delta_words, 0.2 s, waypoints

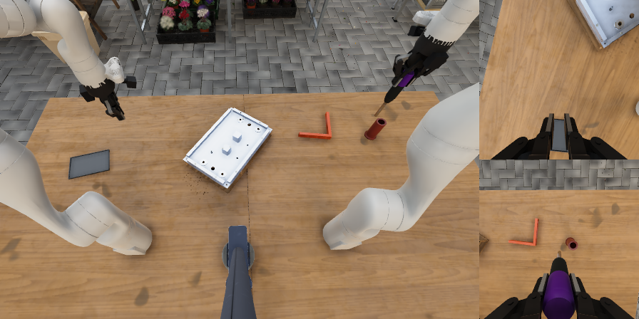R 495 496 555, -1 100 2, 100 1 3, 31. L -393 588 505, 0 100 0, 37 0 -93, 15. Camera 808, 0 87 49, 100 0 0

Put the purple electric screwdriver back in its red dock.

R right 52 down 20 away 11 tipaway 0 close 30 L away 1
